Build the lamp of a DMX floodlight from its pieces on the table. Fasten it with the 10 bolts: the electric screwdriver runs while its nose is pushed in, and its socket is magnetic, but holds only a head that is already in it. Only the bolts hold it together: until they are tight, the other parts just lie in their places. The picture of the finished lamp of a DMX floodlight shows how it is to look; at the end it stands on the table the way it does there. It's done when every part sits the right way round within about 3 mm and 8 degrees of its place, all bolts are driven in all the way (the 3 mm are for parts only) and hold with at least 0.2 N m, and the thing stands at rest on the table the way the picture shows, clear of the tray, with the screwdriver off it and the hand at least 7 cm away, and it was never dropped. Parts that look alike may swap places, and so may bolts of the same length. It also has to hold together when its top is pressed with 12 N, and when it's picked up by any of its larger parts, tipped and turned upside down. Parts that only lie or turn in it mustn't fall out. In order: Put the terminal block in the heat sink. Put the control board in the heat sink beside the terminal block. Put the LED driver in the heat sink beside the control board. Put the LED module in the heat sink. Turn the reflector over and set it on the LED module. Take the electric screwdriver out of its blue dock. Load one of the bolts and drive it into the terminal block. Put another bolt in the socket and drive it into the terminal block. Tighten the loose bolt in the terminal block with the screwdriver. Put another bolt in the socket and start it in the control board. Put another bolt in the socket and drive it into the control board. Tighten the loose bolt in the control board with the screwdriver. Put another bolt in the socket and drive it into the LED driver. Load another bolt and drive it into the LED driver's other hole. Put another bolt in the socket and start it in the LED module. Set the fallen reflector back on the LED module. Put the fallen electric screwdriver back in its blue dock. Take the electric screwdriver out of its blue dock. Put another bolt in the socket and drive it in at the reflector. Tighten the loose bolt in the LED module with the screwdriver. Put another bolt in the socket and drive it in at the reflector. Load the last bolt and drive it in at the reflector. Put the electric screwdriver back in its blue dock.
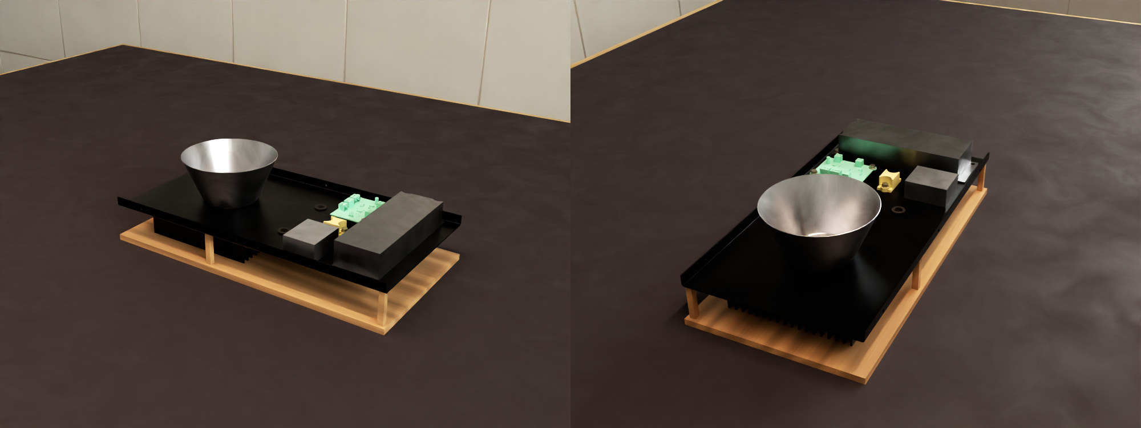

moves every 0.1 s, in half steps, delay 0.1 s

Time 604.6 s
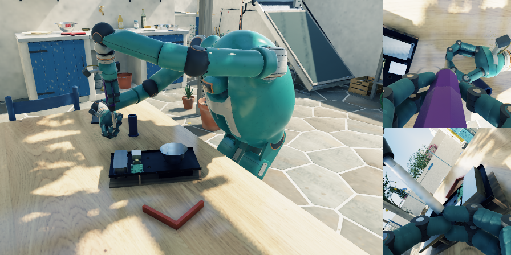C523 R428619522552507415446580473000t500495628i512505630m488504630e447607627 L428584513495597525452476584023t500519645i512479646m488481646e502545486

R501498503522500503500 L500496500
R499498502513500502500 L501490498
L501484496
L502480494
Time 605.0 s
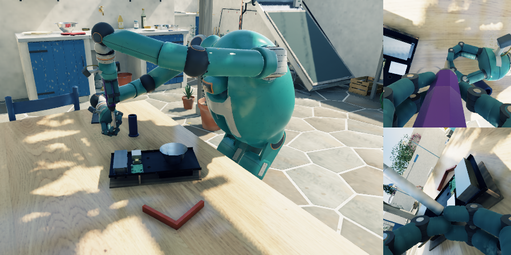C523 R428619522552521417444582486000t500495628i512505630m488504630e444602630 L428584513495597525452476584023t500519645i512479646m488481646e502545486

L504480498
R502502501t500502499i500498500m500498499 L507482500
L509486501
R500500500
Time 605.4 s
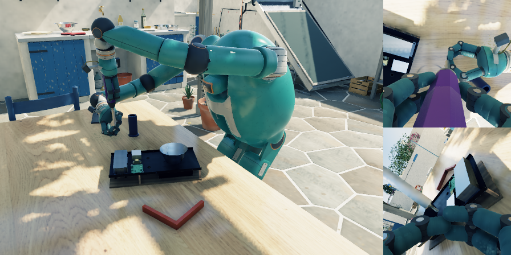C523 R428619522552522417444582486000t500495628i512504629m488504630e444602630 L428581512495597525452476584023t500519645i512479646m488481646e503543486

Rt500502499i500499499m500497499 L503494499
hold
hold
Rm500498499
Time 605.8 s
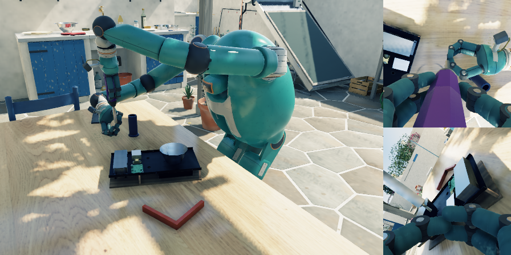C523 R428619522552522417444582486000t500495628i512503630m488503630e444602630 L429579512495597525452476584023t500519645i512479646m488481646e503543485

hold
Ri500499500
hold
hold
hold
hold
hold
hold
hold
hold
hold
L500498500
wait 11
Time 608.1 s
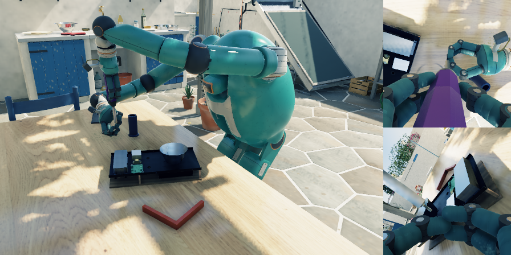C523 R428619522552522417444582486000t500495628i512503630m488503630e444602630 L429579512495597525452476584023t500519645i512479646m488481646e503543486

hold
hold
hold
hold
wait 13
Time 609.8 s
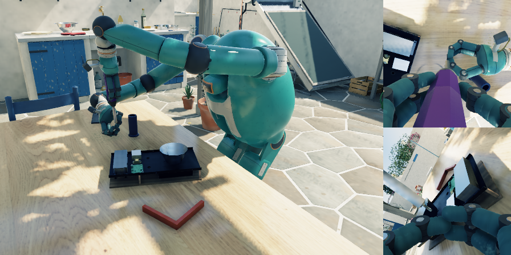C523 R428619522552522417444582486000t500495628i512503630m488503630e444602630 L429579512495597525452476584023t500519645i512479646m488481646e503543486

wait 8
R497498508 L503500492
R490496520 L505502482497500501500
R478492541504500498500t500501500i500501500m500499499 L508508462493500500500
R466490564512502496500t500496501i500505501m500504500 L511512440488502500500
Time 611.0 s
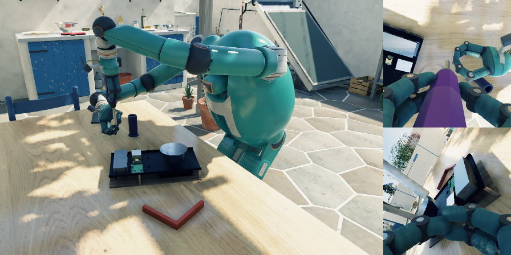C523 R426619525552522417444582486000t500495628i512503630m488503630e443602631 L430580509495597523452477584023t500519645i512479646m488481646e504543484

R461492582526506493500t500492501i500509501m500509500 L516518420485500497500
R463498593541510489500t500491501i500509501m500509500 L518520407482500498500
R464502599552512486500e478434570 L518520402482500498500
R465504601555516486500 L517518404482500498500
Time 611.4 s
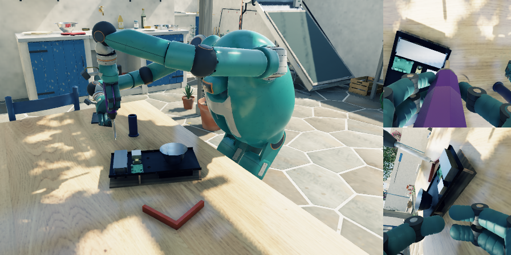C523 R418618543549537421450586509007t500488630i512511631m488511630e441595643 L433585492496599512452487587023t500519645i512479646m488481646e508544479

R465504601555520486500 L518520407482500498500
R465504601554522487500 L519520409482500498500
R466506600554524490500 L515526426484500499500
R465508597553526492500 L509534453488500500500
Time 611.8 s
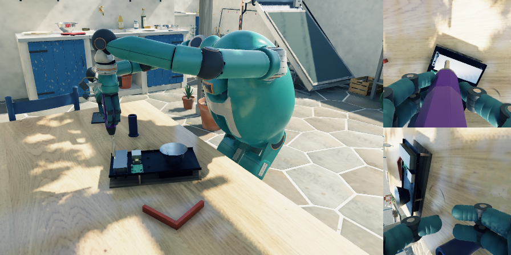C523 R410620565543562434462578550010t500486630i512513631m488513630e438581656 L437589472498600500452499587023t500519645i512479646m488481646e512544474

R465512597552530493500 L505534477
R467516598551532495500 L503526492
R468518596550534497500e504452527 L501514498
R468522596548536500500
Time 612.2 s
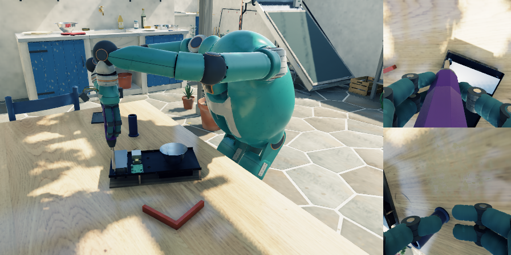C523 R402623587533582454481554582010t500486630i512513631m488513630e438570663 L438596467498600496452502587023t500519645i512479646m488481646e514548471

R468524596546538503500
R469528595544538505500
R470534593545540508500
R469538592544540510500
